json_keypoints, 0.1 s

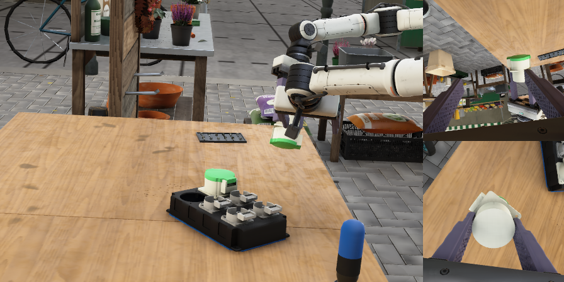R 529 -67 909, 0 52 -85, 75 56 34, 60. L 438 202 974, 0 -85 -53, 100 0 0, 100. Base. Camera 268 1755 1363, 24 -93 -27, -96 -26 6
{"right": {"points": [529.1, -129.9, 1011.9, 498.4, -90.0, 895.8, 558.9, -44.7, 923.2]}, "left": {"points": [437.7, 303.3, 1037.5, 498.3, 201.9, 973.8, 378.1, 201.5, 973.5]}, "base": [0.0, 0.0, 0.000]}

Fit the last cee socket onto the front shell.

{"right": {"points": [515.8, -121.3, 1009.2, 488.1, -60.0, 903.8, 542.6, -26.1, 932.7]}, "left": {"points": [437.6, 303.3, 1037.2, 498.2, 201.9, 973.5, 378.0, 201.5, 973.2]}}
